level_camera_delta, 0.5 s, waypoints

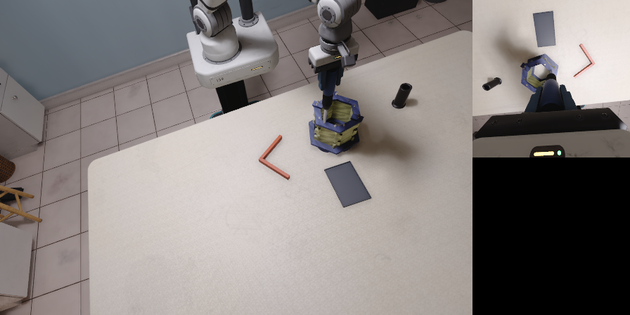R 154 620 589, 1 100 -2, -97 0 -25, 34. Base. Camera 937, -15 85 51, 98 17 0

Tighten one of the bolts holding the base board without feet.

R500504500500500500486 B500500500
